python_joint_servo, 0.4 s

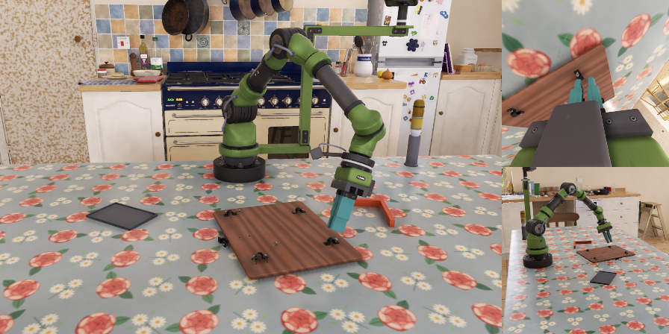R joints -26 45 4 82 -52 63 -55, 497 172 53, 26 -33 -91, 96 1 28, 12. Camera 1259 -83 433, -95 9 -31, 9 100 1
arm.servo_j([-0.457, 0.787, 0.076, 1.431, -0.912, 1.108, -0.956])
arm.gripper.move(0.012)

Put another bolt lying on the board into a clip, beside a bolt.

arm.servo_j([-0.740, 0.754, -0.261, 1.682, -1.172, 0.826, 0.134])
